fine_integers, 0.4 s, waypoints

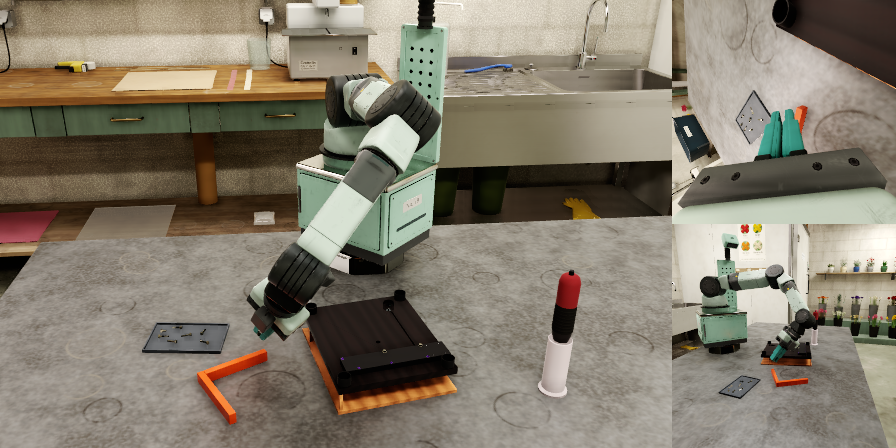R 457 121 73, -21 -58 -78, -9 81 -58, 6. Camera 1141 840 712, -71 -58 -40, -63 78 0
45659,12060,7275,261,-27678,9034,598

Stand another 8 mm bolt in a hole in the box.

43872,17772,8284,-8118,-28590,8780,0
